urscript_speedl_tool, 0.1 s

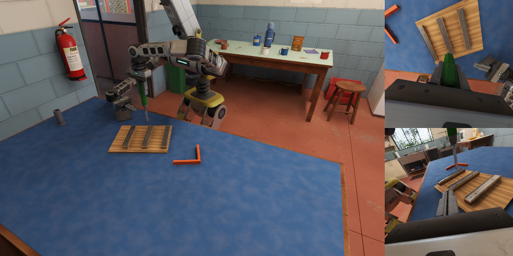R -364 638 1174, 80 19 -57, -58 0 -82, 2. L -259 463 1048, 1 100 -1, -83 1 56, 28. Base. Camera 734, 0 55 84, 100 1 0

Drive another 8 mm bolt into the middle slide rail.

speedl(in_tool([0.000, 0.000, 0.000, 0.00, 0.00, 0.00]), a=5) # right
rq_move(255) # right
speedl(in_tool([-0.056, 0.214, -0.046, 0.02, -0.01, 0.04]), a=5) # left
rq_move(255) # left
set_base([0.000, 0.000, 0.00])
